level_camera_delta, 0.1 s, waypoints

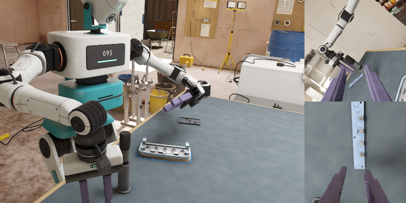R -106 481 545, 6 99 9, -94 9 -33, 39. L 94 360 1005, -65 7 -75, -50 71 50, 39. Base. Camera 566, 2 33 95, 100 -6 0

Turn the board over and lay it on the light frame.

R522529455490481506500 L502494502494500506500 B500500499
